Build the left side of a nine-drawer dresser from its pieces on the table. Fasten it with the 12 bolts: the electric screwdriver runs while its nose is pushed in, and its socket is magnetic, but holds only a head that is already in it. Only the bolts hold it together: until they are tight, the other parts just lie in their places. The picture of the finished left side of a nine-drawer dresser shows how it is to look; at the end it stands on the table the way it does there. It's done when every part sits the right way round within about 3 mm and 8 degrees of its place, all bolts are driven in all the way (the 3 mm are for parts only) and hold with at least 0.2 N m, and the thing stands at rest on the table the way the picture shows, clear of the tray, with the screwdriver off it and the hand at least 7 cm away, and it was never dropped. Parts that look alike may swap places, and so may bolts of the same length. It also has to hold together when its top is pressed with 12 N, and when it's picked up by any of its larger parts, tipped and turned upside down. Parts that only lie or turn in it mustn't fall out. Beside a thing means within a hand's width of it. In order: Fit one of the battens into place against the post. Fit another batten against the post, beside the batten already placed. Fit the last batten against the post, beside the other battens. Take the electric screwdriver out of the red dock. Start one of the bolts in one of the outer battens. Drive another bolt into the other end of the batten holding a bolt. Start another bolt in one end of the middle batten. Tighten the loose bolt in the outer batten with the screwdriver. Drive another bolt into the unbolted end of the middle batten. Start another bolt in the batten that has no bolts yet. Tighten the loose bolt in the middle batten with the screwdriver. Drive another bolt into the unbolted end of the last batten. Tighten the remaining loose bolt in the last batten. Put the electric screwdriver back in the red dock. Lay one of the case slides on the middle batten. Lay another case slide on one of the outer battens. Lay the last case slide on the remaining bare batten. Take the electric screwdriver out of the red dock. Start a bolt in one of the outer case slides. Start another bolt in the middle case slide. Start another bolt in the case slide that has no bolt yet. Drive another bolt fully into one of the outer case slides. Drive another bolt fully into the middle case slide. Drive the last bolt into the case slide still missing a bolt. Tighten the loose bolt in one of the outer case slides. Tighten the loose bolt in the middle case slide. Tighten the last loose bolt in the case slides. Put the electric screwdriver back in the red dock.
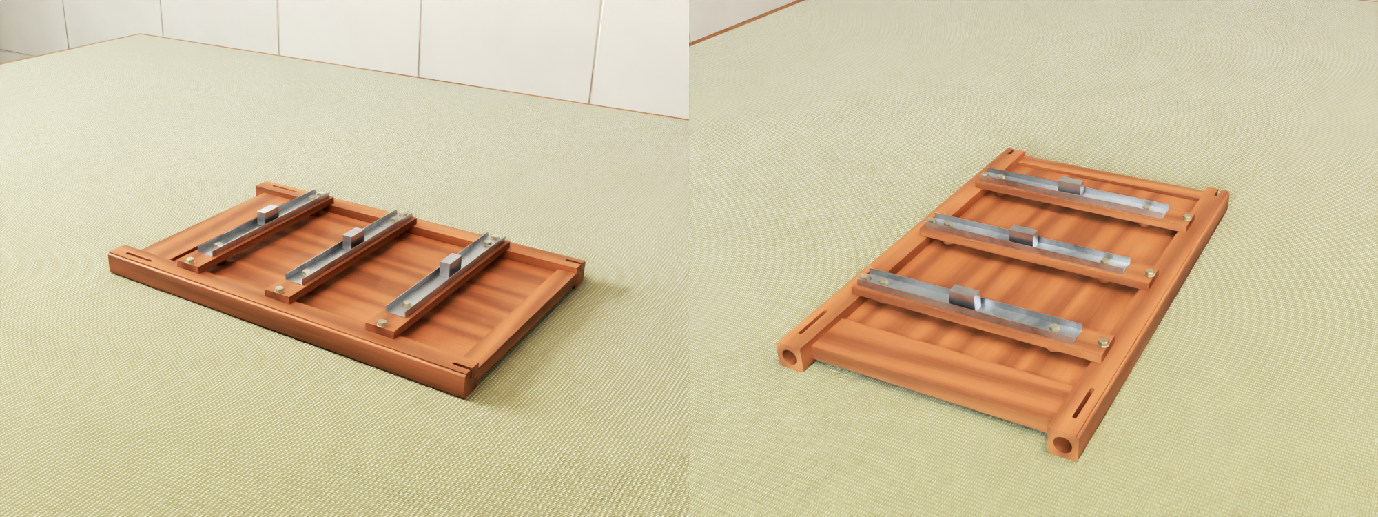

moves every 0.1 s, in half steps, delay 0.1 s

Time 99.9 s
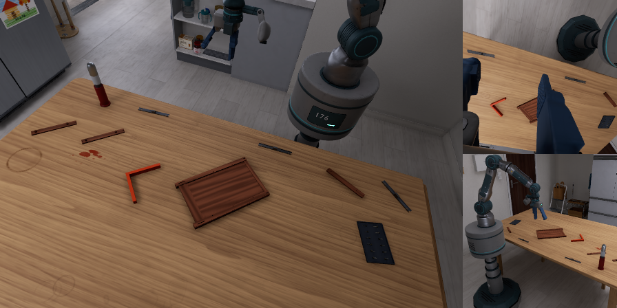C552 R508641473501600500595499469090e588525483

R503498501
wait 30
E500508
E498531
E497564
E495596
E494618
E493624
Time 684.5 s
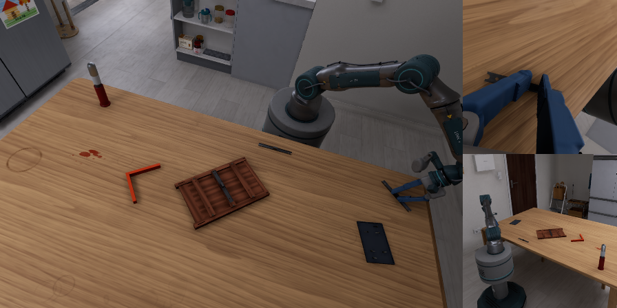C552 R682721381443582505462469587016e663619439

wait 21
R499494502
R497488501
R497478501
R497464503
R498448504
R498438504
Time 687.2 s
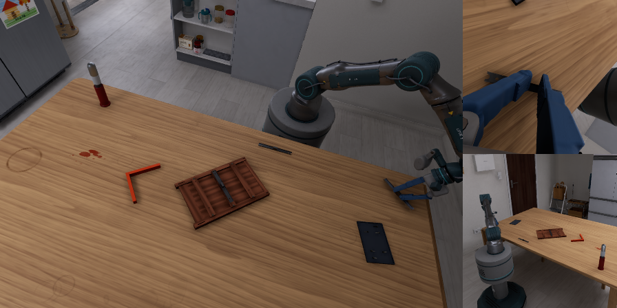C552 R682715381443582504462469587016e662617440

R498438504
R499450502
R501462503
R501478503
R499490502
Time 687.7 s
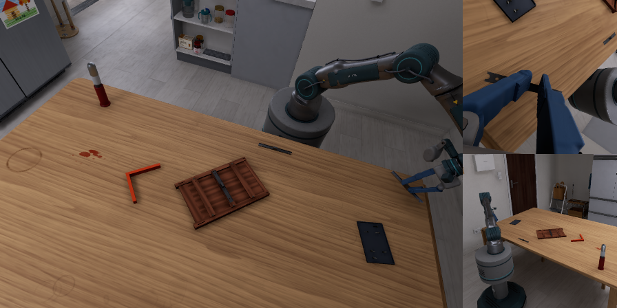C552 R682703381444582504462469587016e659612443

hold
hold
R498496504
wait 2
B500499500
B501496500
B501495500
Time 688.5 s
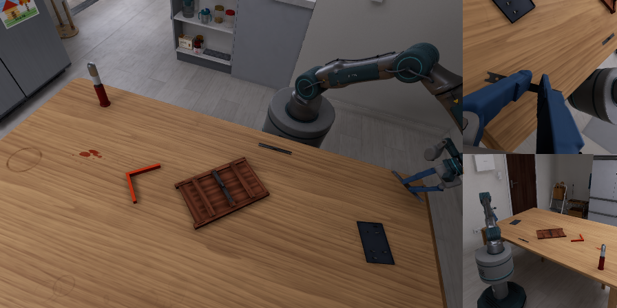C552 R682702381443582505462469587016e659612443

hold
hold
hold
hold
hold
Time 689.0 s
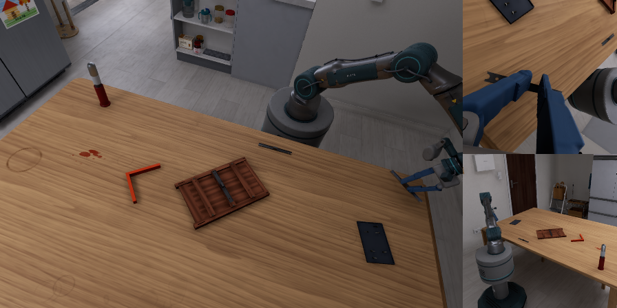C552 R681702382443582505462469587016e658612443

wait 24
R492498503500504500500
R481498503499510497500
R463498504497520497500
R439498505498532495500
R419500507498544495500
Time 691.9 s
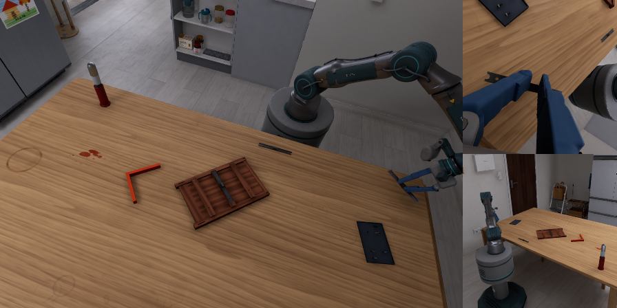C552 R677702382445583508468470590016e655610442

R407498505496552493500
R403498506495556493500
R403498506496556494500
R404500505496556496500
R404500505497556496500
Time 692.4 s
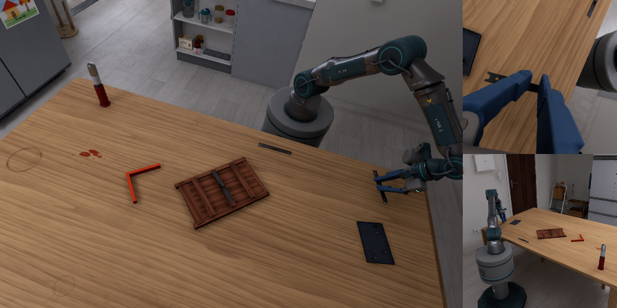C552 R653703383459587529512474596016e639604439

R404500505497556497500
R405500507497554497500
R405498507496554497500
R404498506497556499500
R404502507499556498500
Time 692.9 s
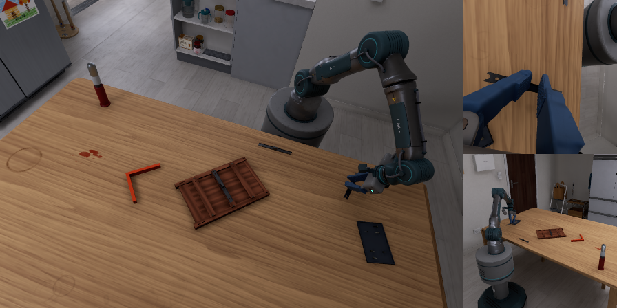C552 R627704384482589543558475577016e620599437

R404502508500556497500
R404500509498556499500
R405498507500556500500
R402498507500556500500
R401502507501554498500
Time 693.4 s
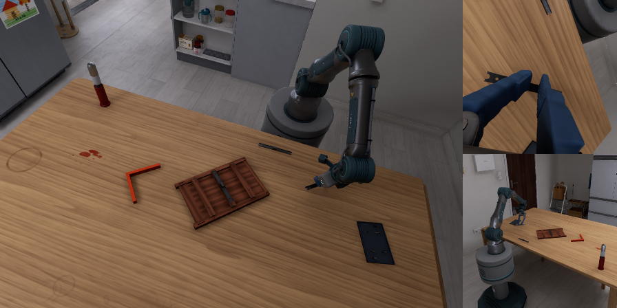C552 R601705385508589545589474536016e602598438

R403502508501554498500
R404500508502556498500
R406496508502556498500
R406496506504556498500
R408498506504556497500
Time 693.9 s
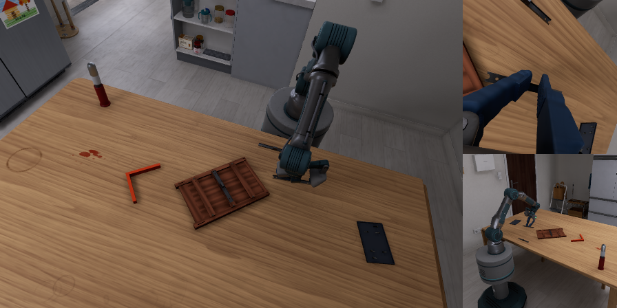C552 R575705387533587536595471485016e583599440

R408500506503554497500
R407500506503554497500
R407502505504556495500
R410504503504554495500
R416506503505550496500
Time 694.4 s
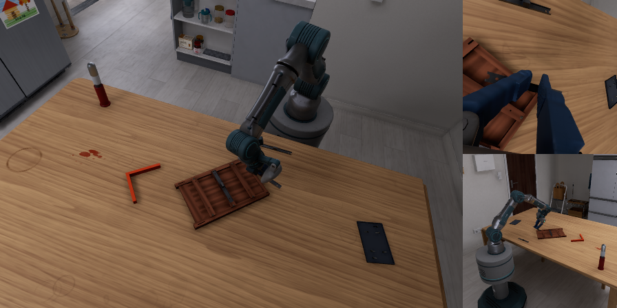C552 R549705388551584517573469439016e565604444

R431512506504542496500
R449522506502532497500
R471526504501520498500
R490524501
R498514499499502502500
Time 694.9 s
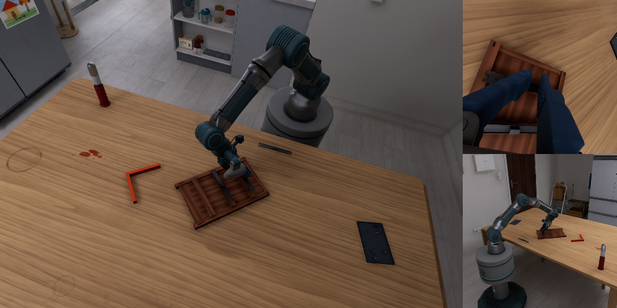C552 R532710389558582501545469417016e553610446

R502506501
hold
hold
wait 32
R504500502
R505502503499500502500
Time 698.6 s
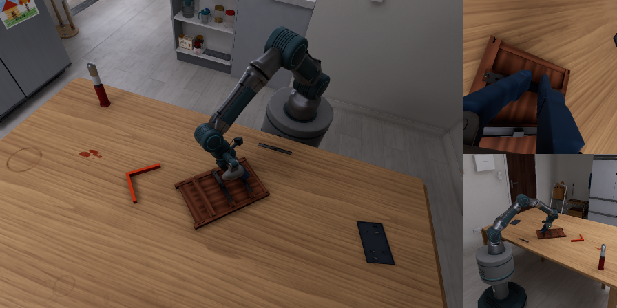C552 R531713389557582500545469416016e552610446

R504506505
R502506505
hold
R501500503
hold
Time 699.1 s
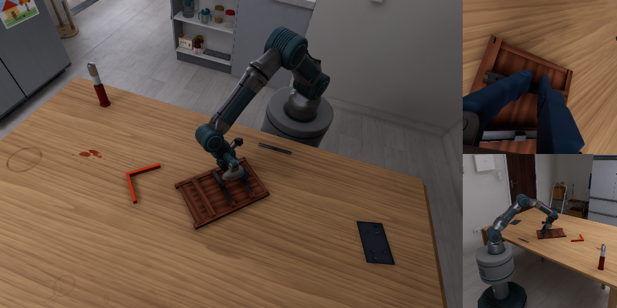C552 R531715389557582500545469416016e552610446

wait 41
R503498499
hold
R503498499
hold
hold
R502498501
hold
hold
hold
hold
hold
hold
hold
hold
hold
hold
hold
hold
hold
hold
hold
hold
hold
hold
hold
hold
hold
hold
hold
hold
hold
hold
hold
hold
hold
hold
hold
hold
hold
R502498501500500500515
R502498501500500500503
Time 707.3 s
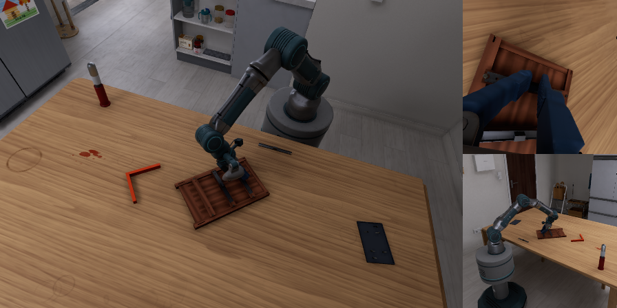C552 R531715389557582500545469416016e552611446

hold
R504496502
R504488502
R504478500
R503474499
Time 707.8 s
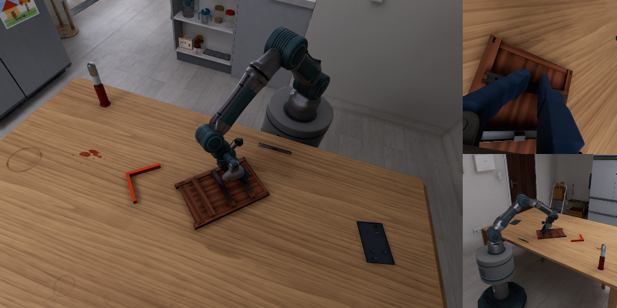C552 R532714389557582500545469416019e552610446

hold
R502494501
hold
hold
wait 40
R502494501
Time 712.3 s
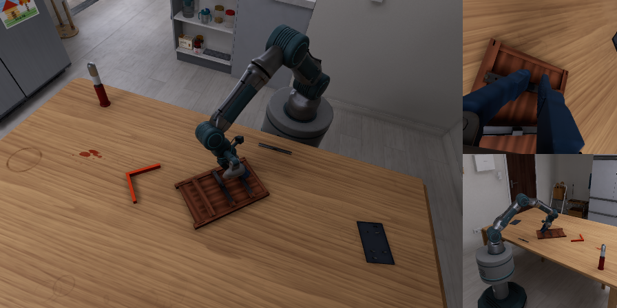C552 R532711389557582500545469416019e553609447

R502486501
R502478501
R502472501
R503472504
R503474504
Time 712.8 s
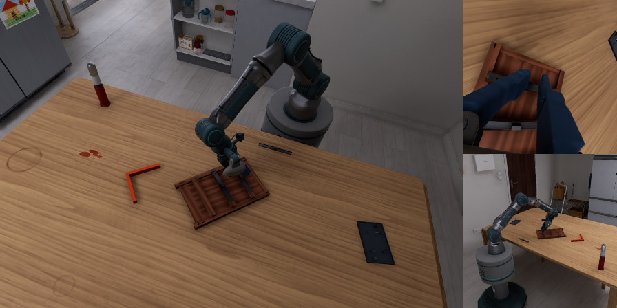C552 R532707389557582500545469416019e554608448

R502478501
hold
hold
hold
hold
hold
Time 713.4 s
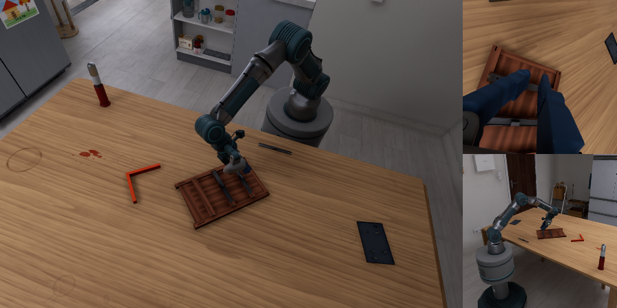C552 R531704389557582500545469416019e555607449

hold
B500498500
B499492500
B497482500
B495471500
B493461500
B492453500
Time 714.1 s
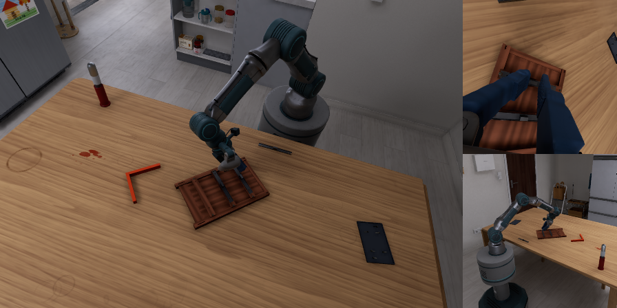C552 R525704392557582500545469416019e549607452

B491446499
B490440499
B489436500
B489433500
B489433499
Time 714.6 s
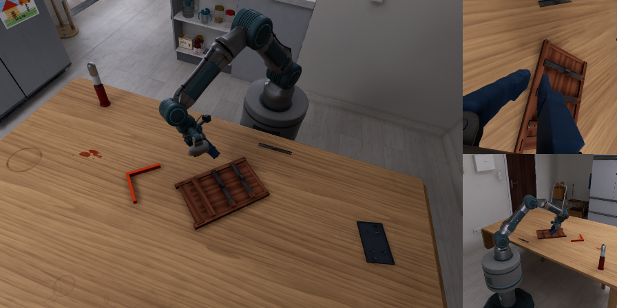C552 R498704407557582500545469416019e522607467

B489435499
B490439500
B491444500
B492451499
B493459499
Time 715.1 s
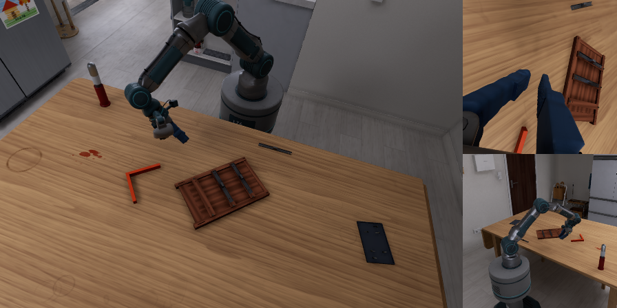C552 R467704423557582499545468416019e491607483

B495468500
B496479500
B498490500
hold
hold
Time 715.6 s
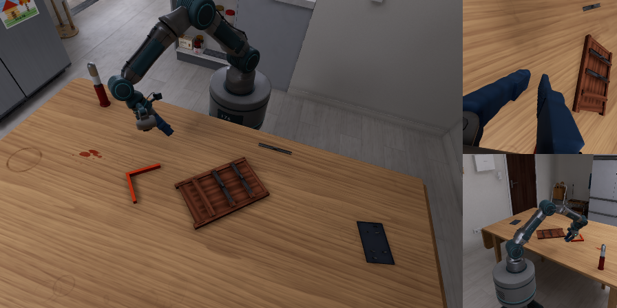C552 R454704430557582499545468416019e478606490

hold
hold
hold
hold
hold
hold
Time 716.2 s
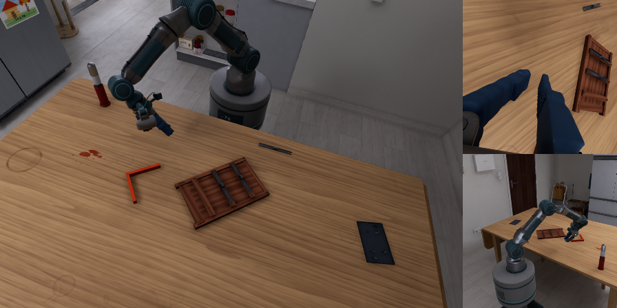C552 R454704430557582499545469416019e478607490

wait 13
R504498502500500500508
R508498502499494502500
R515498501500488504500
R530498501498476508500
R544498501498464511500
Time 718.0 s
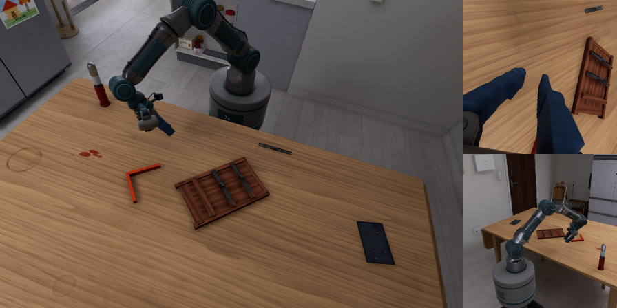C552 R455704430556583502549469418027e479606489

R555496501497454512500
R557496499496448515500
R558498503495446514500
R558498503496446514500
R559498501496446512500
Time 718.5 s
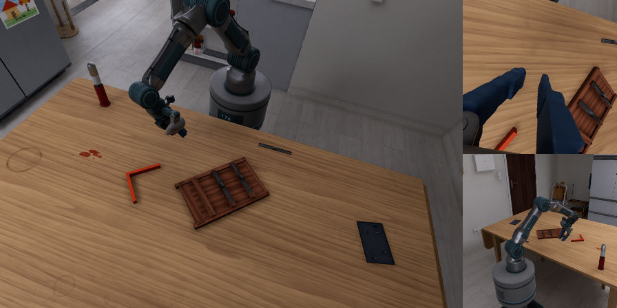C552 R469704430541589519581474448027e491601486

R561498499497446511500
R558498500497446510500
R556498499496444509500
R555500499497444509500
R556498501498446506500
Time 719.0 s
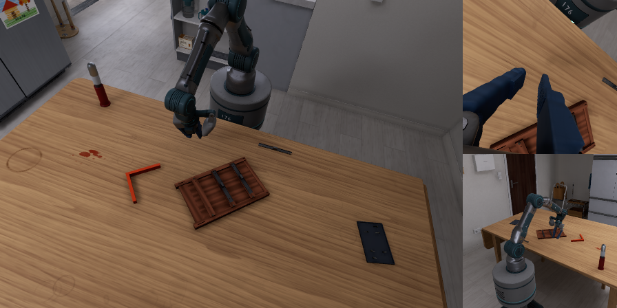C552 R484704430517593532598483497027e506596485

R554498501498446506500
R554498502499446506500
R555498502498446506500
R556498500500444506500
R555498501499444506500
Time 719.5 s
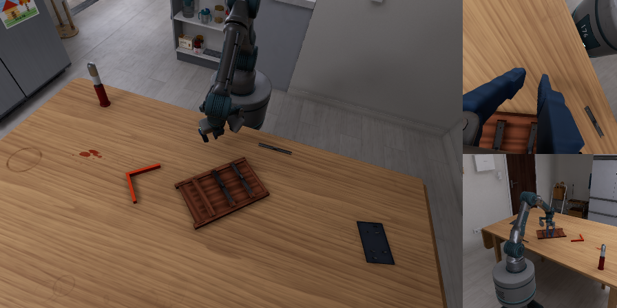C552 R499705430494594533588489547027e519593487

R555500500501446506500
R554498503502446504500
R554500503501444504500
R552498505501444504500
R552498503503446505500
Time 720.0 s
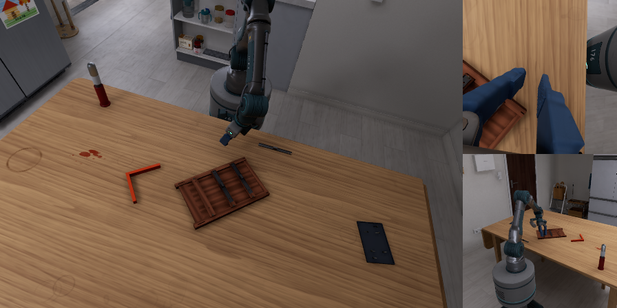C552 R514705430473593525552493585027e530590491

R550500502503446505500
R548500502502446506500
R548498502503446505500
R551498503505446505500
R552498502504444506500
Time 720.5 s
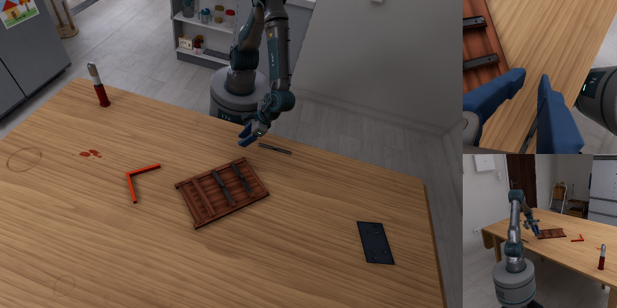C552 R528705430458590509504491600027e539587497

R552498499504444506500
R549498498505446507500
R548498499506446508500
R549498502505446509500
R550498504505446507500
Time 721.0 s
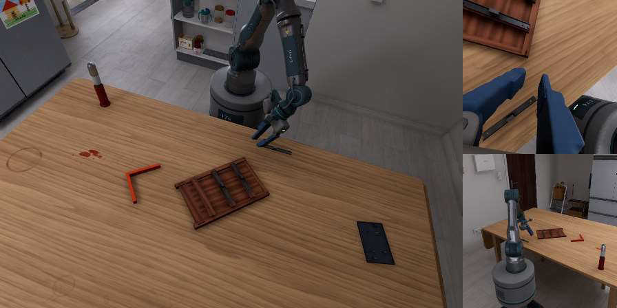C552 R542705430452587490454485588027e545586502

R549498502506446509500
R550500502505446509500
R549502502506446509500
R547502504505448509500
R540512503503454508500
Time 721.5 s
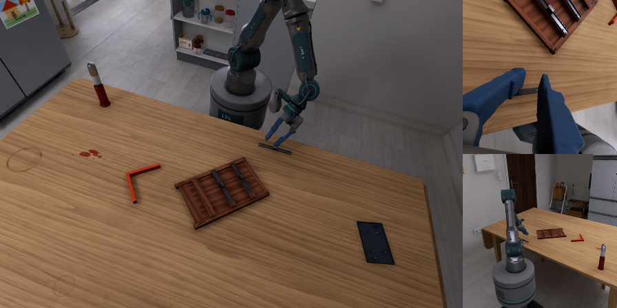C552 R556706430455584470419475553027e550585507

R531524504503464505500
R520536502502478504500
R509542501501490502500
R502536501
R499524502
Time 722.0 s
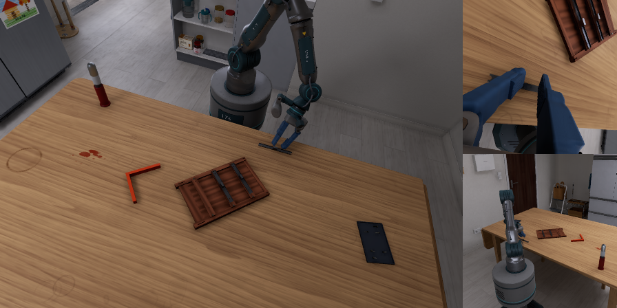C552 R563714430460582460409469528027e554587505

R499512502
hold
hold
hold
hold
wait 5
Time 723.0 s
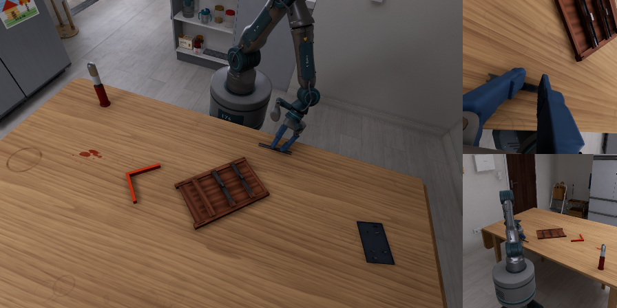C552 R563718430460582460409469527027e556588502

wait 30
R499498502500498500500
R497498503
R495498505
hold
R499496504
hold
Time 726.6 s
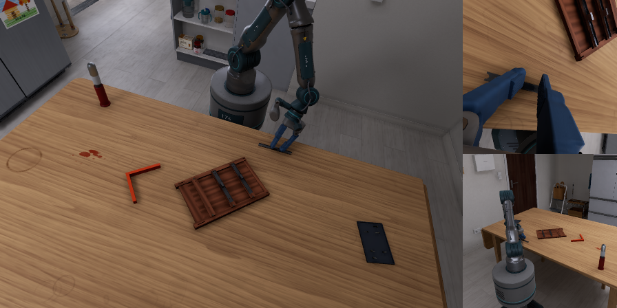C552 R563718430460582459409469527027e556588503

hold
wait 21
R499498502
R499504502
R497510503501502502500
R499510502
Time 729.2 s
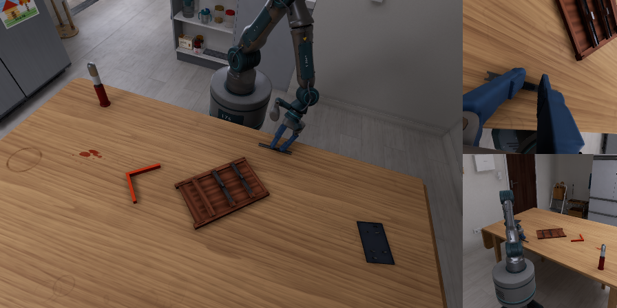C552 R563719431460582460409469527027e556588503

R501506502498500501496
R501502502
R500502500
R500502500
hold
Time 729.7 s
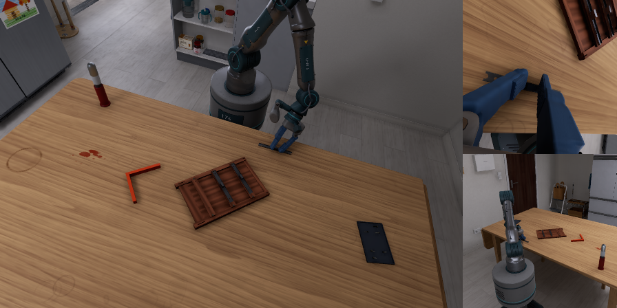C552 R563720430459582459409469527022e558590501

R499500502
R498500501500500500491
hold
R499498502500500500495
hold
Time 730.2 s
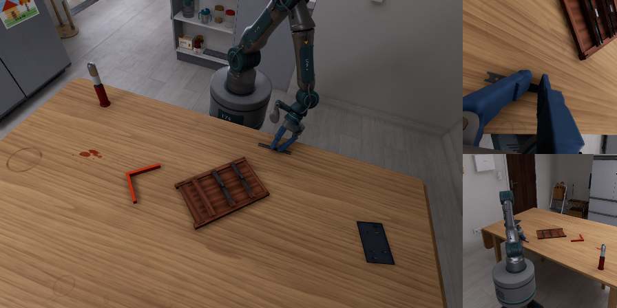C552 R563721430459582459409469527016e558590500

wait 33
R499496502
R501492502
R500484500
R498474501
R498456501
